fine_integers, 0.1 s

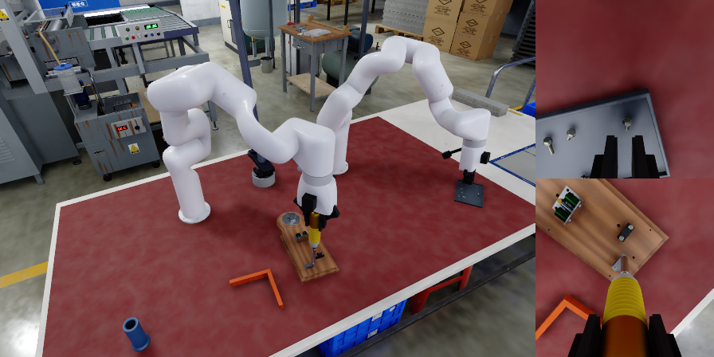R 506 -48 219, 0 0 -100, 83 56 0, 34. L 434 720 43, 17 5 -98, -33 94 -1, 10. Camera 1057 -404 858, -74 30 -60, 41 91 -6
50611,-4833,21891,-14813,-27700,17,3361,43370,72009,4292,-4989,29222,340,1000

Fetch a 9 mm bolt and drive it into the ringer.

50608,-4843,21691,-14815,-27698,20,2069,43442,72120,3391,-4990,29178,327,1000
